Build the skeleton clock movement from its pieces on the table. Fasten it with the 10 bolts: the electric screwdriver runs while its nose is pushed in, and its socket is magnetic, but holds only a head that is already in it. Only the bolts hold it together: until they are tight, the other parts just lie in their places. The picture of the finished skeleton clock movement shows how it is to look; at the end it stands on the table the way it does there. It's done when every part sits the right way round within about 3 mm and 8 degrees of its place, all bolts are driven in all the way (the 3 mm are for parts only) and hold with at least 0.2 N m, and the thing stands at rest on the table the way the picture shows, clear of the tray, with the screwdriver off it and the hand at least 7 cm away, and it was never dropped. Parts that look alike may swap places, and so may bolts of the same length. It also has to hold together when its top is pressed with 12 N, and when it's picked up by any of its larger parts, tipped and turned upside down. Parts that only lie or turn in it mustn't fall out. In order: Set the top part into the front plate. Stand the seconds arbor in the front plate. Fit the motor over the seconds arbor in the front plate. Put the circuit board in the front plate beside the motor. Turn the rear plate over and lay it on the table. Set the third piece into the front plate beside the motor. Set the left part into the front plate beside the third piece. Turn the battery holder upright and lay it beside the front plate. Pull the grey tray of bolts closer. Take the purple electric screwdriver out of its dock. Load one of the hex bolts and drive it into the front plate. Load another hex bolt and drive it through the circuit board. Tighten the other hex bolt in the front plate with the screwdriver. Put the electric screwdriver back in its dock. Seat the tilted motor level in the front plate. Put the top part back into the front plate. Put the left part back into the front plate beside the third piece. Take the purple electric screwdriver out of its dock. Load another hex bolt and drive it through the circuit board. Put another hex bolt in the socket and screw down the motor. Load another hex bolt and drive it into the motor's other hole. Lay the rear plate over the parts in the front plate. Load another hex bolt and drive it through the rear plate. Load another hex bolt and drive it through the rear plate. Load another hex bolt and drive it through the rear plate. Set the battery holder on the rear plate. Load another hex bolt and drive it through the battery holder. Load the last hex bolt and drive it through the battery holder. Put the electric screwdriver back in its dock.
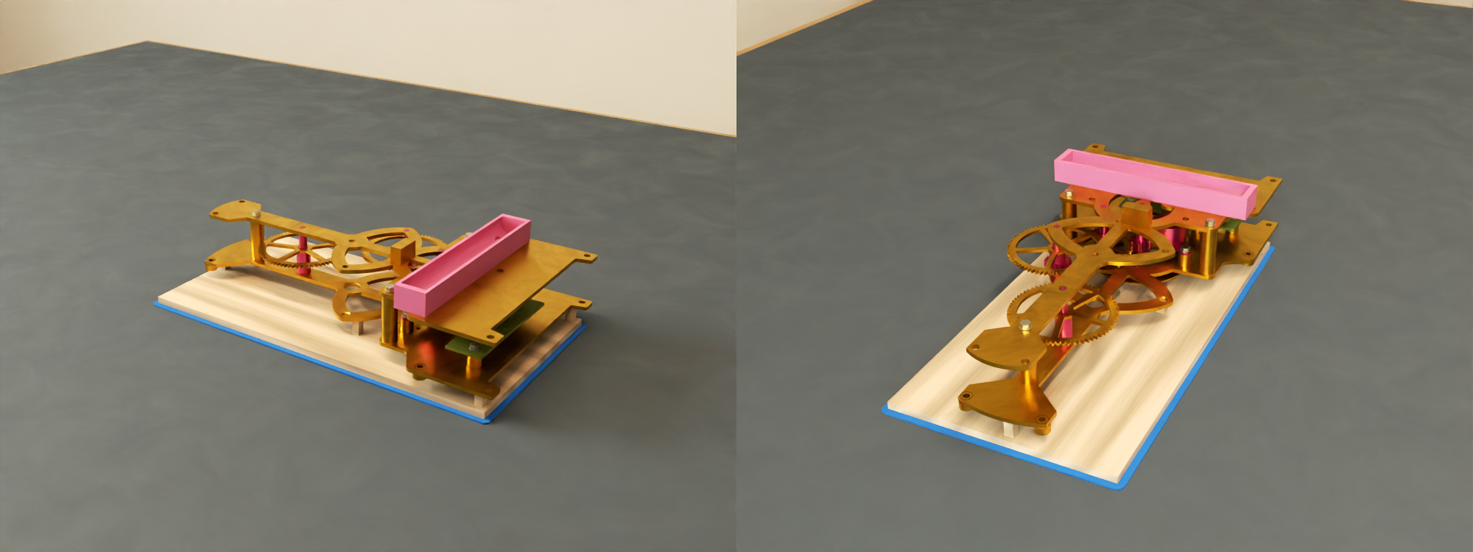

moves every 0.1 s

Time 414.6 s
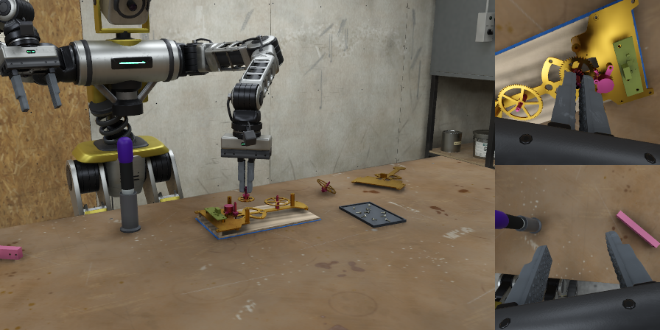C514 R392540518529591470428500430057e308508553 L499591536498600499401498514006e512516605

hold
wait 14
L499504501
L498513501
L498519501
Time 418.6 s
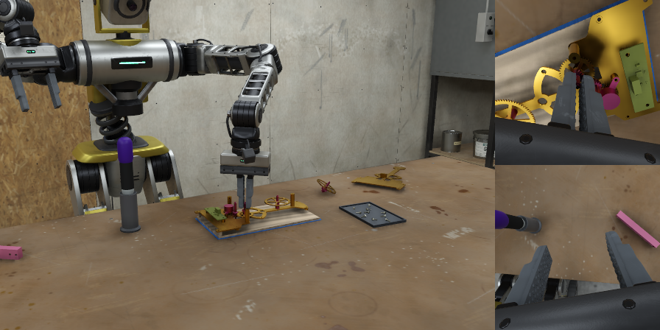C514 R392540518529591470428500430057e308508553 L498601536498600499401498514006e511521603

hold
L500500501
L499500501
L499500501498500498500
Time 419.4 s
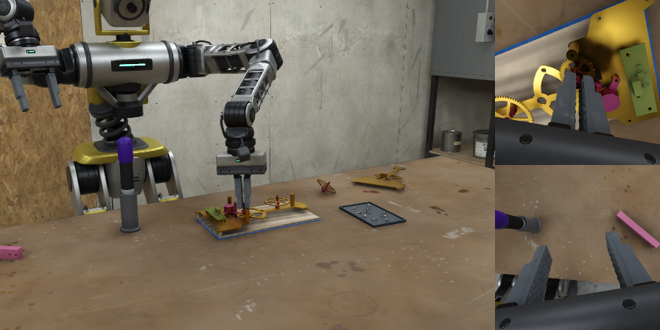C514 R392540518530591470428500430057e309508553 L498601537505600495401506513006e511518604

hold
L500500501
L499500501501500501500
L499500500502500503500
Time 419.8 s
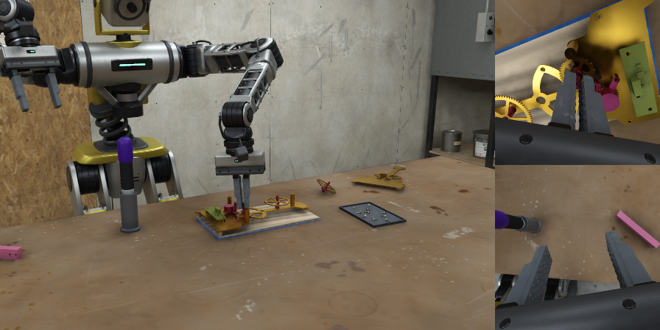C514 R392540518529591470429500430057e309508553 L497602537506600494401507513006e511517604

L500500500503500505500
L501501500503500505500
L501501500503500503500
L501501499502500502500
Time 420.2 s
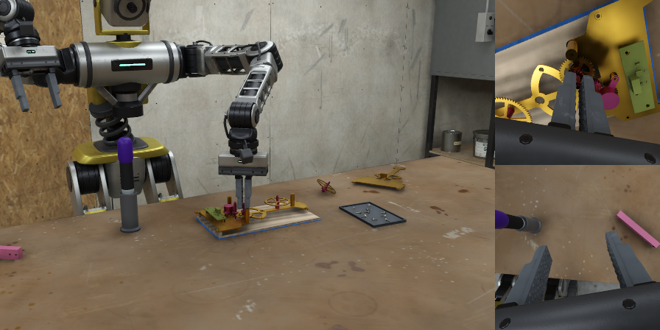C514 R392540518529591470428500430057e309508553 L498602537500600498401500513006e511520603

hold
L501501500501500501500
hold
L500500500500500500500
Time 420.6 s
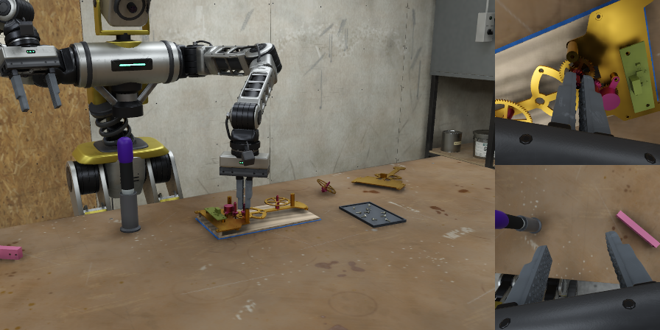C514 R392540518529591470428500430057e309508553 L498602537498600500401498514006e510521603

L500500500
hold
hold
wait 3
L500500500500500500514
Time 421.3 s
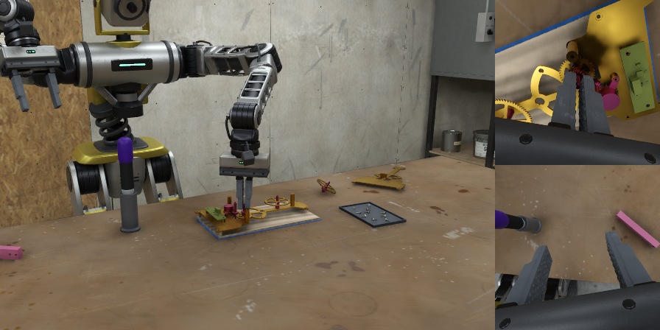C514 R392540518529591470428500430057e309508553 L498602537498600500401498514006e511521603

L500500500500500500505
hold
L500499500
L500497500
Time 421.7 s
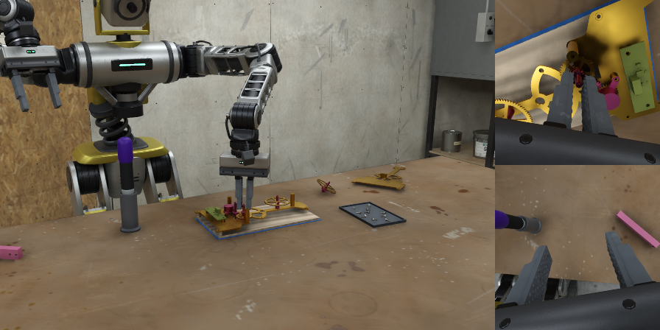C514 R392540518529591470428500430057e309508553 L498602537498600500401498514011e511521603

L500494500
L500491500
L500487500
L500482500
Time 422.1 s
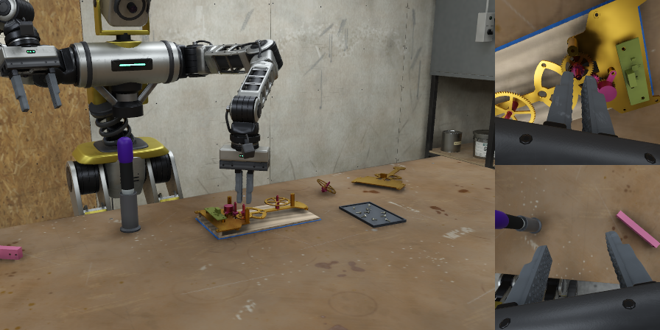C514 R392540518529591470428500430057e309508553 L498597537498600500401498514011e511519604

L501480499
L501481499
L501484500
L500487500500500500540
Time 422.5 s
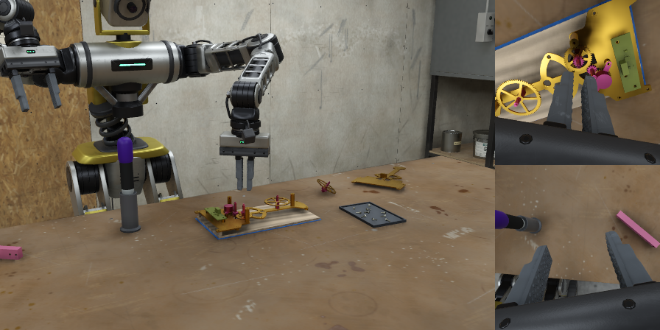C514 R392540518529591470428500430057e309508553 L498590537498600500401498514013e512514605

L500491500500500500540
L500496500500500500531
L500500500
hold
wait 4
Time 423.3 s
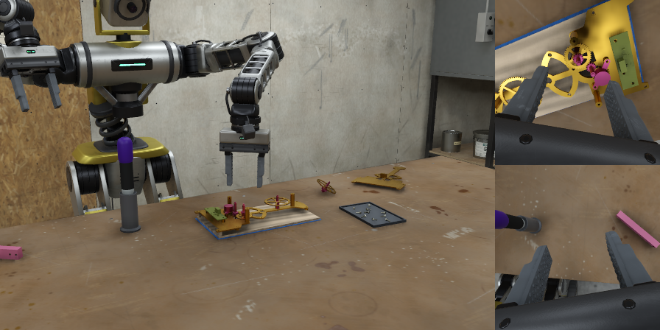C514 R392540518529591470428500430057e309508553 L498588537498600500401498514060e512513605

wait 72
L500500500500500500464
L503492503501497500500
L508481508501493501500
L518481518502486502500
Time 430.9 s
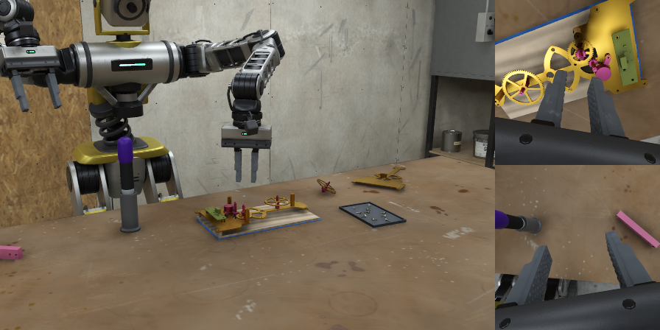C514 R392540518529591470428500430057e309508553 L500584538498600500400498509024e513511607

L529491529503478503500
L535499534504473504500
L536501535505472504500
L536501534505472504500e517497529
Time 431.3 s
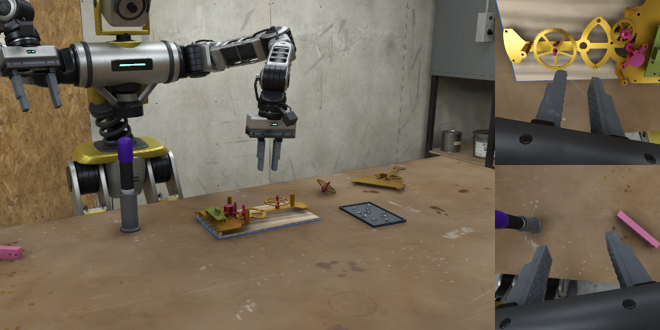C514 R392540518530591470429500430057e309509553 L514582552492600504404493471024e522510620

L536502533504471503500
L537502533505471503500
L538502534506472503500
L538501534506472503500
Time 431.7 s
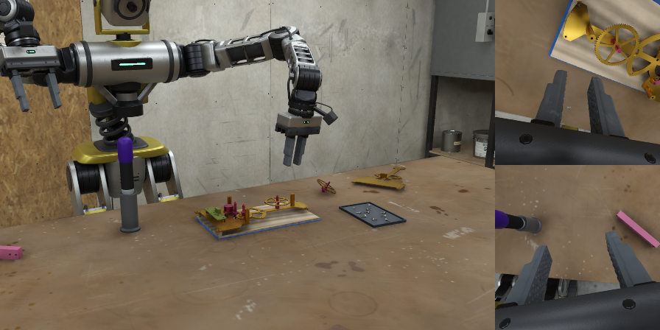C514 R392540518529591470429500430057e308508553 L530583566485599506426492433024e528510632

L536501535507472502500
L536502535508472502500
L536503536509473502500
L536504536509473502500e505511516
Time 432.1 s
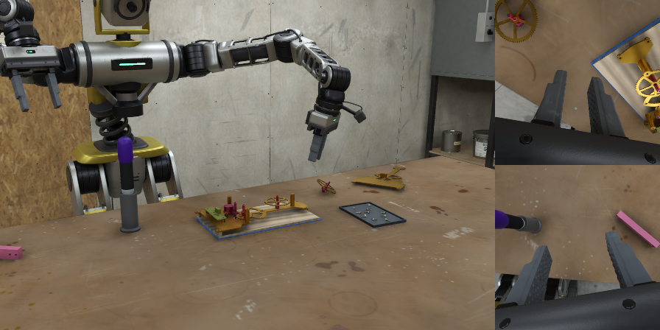C514 R392540518530591470428500430057e308508553 L546584582478597509460499408024e531512642

L536503535508473502500
L533503532508475502500
L528502526507479502500
L518505518505486501500
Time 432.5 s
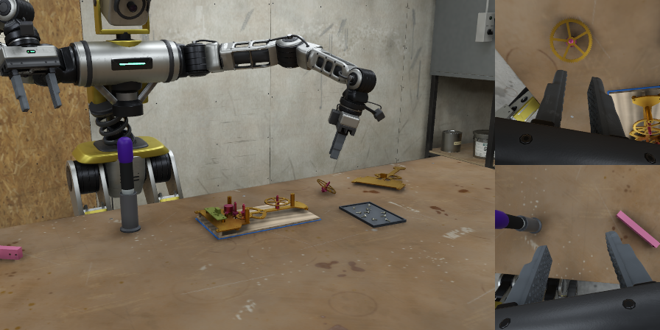C514 R392540518529591470428500430057e308508553 L560585596471595510497509401024e533516646

L508511512503492500500
L502511506
hold
hold
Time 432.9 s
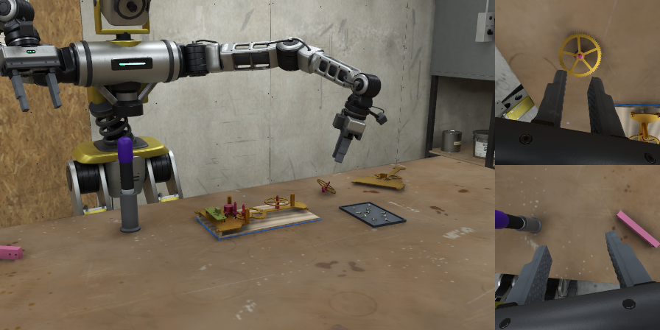C514 R392540518529591470428500430057e308508553 L562588599470595510504512401024e533518646

L500500500
hold
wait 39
L499501500500500500493
L497511501498500500500
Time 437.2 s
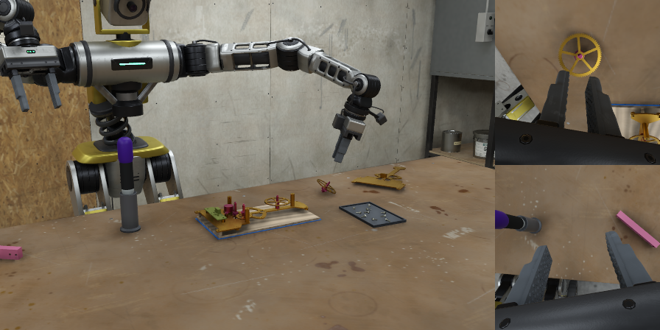C514 R392540518529591470428500430057e308508553 L562589599470595510503512401017e533518646

L494522502496501501500
L492526503495502501500
L492525502495502501500
L493519501
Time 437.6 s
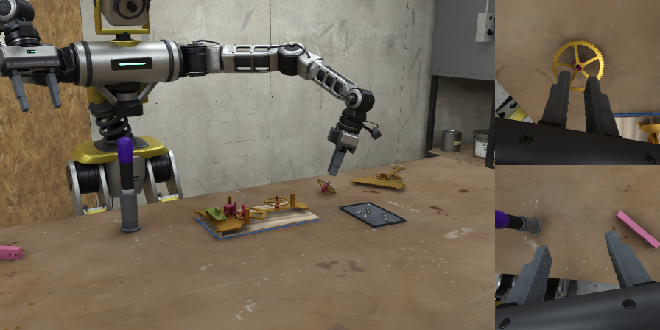C514 R392540518529591470429500430057e308508553 L558600600469595505501505400017e533522650

L495513500498501500500
L498506500
L500502500
hold
hold
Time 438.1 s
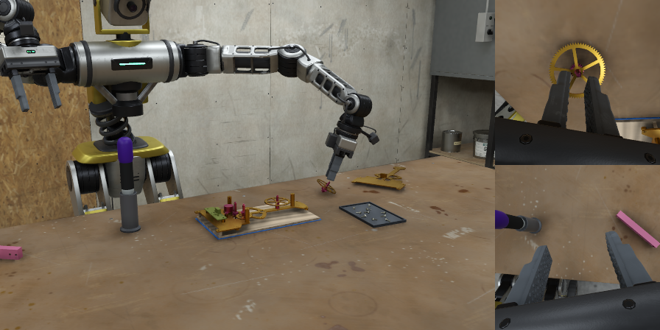C514 R392540518529591470428500430057e308508553 L558602600469595504500504400017e533523651

hold
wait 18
L499502500
L497508500499500500500
L496512501
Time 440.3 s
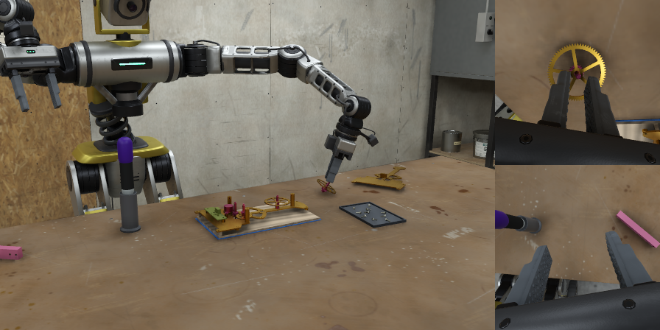C514 R392540518529591470428500430057e308508553 L557604600469595503500503400017e533523651

L497511501
L498508500
hold
hold
